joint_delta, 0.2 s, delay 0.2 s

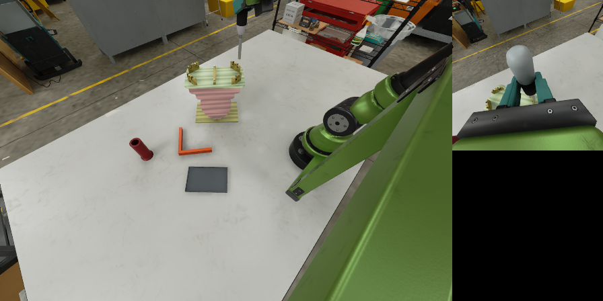R joints 11 -20 22 120 -51 39 -132, 401 10 1135, 81 -30 -51, -34 -94 2, 32. Camera 28 452 1291, 36 -36 -86, -71 -71 0

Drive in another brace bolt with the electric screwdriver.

R493489485521514482502490
